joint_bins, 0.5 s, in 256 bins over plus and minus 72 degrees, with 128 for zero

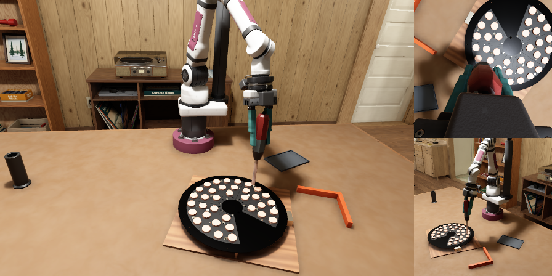R joints -25 9 120 -18 42 11, 349 141 193, 27 4 -96, 14 -99 0, 32. Camera 951 -117 520, -88 16 -46, 16 99 4

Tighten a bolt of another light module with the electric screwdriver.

125 129 130 127 125 133 63
